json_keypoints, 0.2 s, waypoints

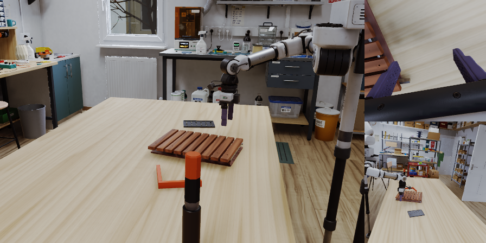R 564 -229 83, 0 1 -100, -23 -97 -1, 90. Base. Camera 546 1166 494, 14 -95 -29, -99 -15 1
{"arm": {"points": [564.1, -230.0, 202.8, 577.0, -176.0, 83.2, 551.9, -282.7, 82.5]}, "base": [0.0, 0.0, 0.000]}

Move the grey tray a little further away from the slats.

{"arm": {"points": [563.9, -230.0, 203.1, 576.7, -176.0, 83.4, 551.6, -282.7, 82.8]}, "base": [-0.9, -22.4, 0.000]}
